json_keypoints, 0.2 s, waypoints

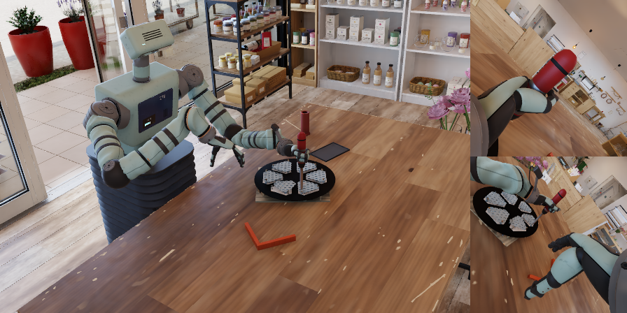R 542 -100 217, 1 0 -100, 82 57 1, 81, tips 13 -11 103, 18 87 105, 3 89 105. L 724 72 192, 50 -86 0, -86 -50 9, 0, tips 30 -54 86, 17 -31 58, 5 -30 56. Base. Camera 1442 -1170 1007, -55 68 -48, 80 60 -7
{"right": {"points": [541.1, -100.0, 336.9, 500.7, -128.8, 216.6, 583.2, -71.1, 217.2], "thumb": [13.0, -10.5, 103.0], "index": [17.6, 87.4, 104.8], "middle": [3.1, 89.1, 105.3]}, "left": {"points": [663.5, 175.9, 191.7, 715.3, 67.2, 193.2, 732.5, 77.2, 191.4], "thumb": [29.7, -53.6, 86.1], "index": [16.5, -30.6, 57.7], "middle": [4.7, -30.3, 56.5]}, "base": [0.0, 0.0, 0.000]}

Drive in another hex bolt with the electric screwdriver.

{"right": {"points": [541.0, -100.1, 336.6, 500.6, -129.0, 216.3, 583.0, -71.3, 216.9], "thumb": [13.2, -10.6, 103.0], "index": [17.6, 88.8, 104.0], "middle": [3.1, 89.3, 105.2]}, "left": {"points": [662.8, 175.7, 197.3, 714.7, 67.1, 198.4, 731.9, 77.1, 196.7], "thumb": [28.6, -55.5, 85.0], "index": [17.6, -38.6, 46.8], "middle": [4.5, -37.6, 47.7]}, "base": [0.2, -0.2, 0.000]}
